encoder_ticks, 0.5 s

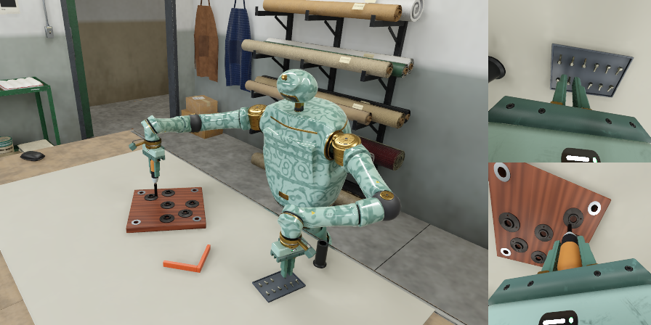R joints 86 50 -60 80 123 -130 72, 586 -370 150, 1 0 -100, 0 -100 0, 31. L joints 82 62 -82 104 108 -99 148, 492 333 34, 0 0 -100, 97 -25 0, 12. Torso joints 227. Base. Camera 1249 939 863, -61 -68 -42, -75 66 4
3028,2616,1363,2954,3443,567,2868,31,2980,2752,1120,3232,3281,920,3734,12,227,0,0,2048

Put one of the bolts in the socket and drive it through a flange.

3021,2614,1365,2950,3433,573,2861,0,2981,2750,1120,3231,3281,919,3735,12,227,0,0,2048
